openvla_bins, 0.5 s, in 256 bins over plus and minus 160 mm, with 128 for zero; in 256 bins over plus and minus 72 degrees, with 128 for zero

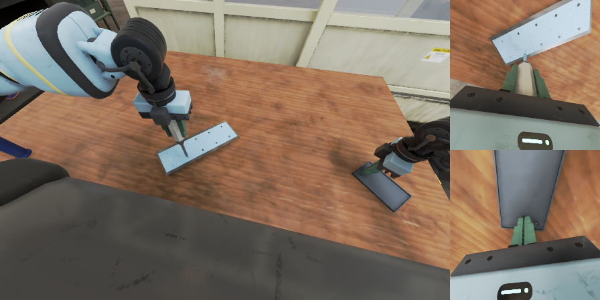R 494 71 513, 0 52 85, -67 63 -39, 2. L -135 -51 421, 0 53 85, 100 5 -3, 30. Base. Camera 1253, 0 -53 -85

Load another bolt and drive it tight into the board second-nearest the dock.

128 125 124 128 128 128 0 128 128 129 128 128 128 34 128 128 128
